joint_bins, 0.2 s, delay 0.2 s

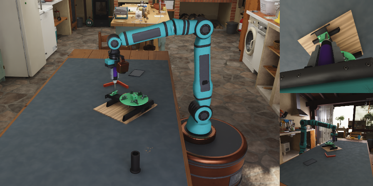R joints -14 1 101 0 78 -116, 643 144 179, 0 1 -100, -77 -64 -1, 29. Base. Camera 379 1782 846, 6 -90 -43, -100 -7 1

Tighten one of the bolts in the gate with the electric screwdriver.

128 128 128 128 128 128 1 128 128 128
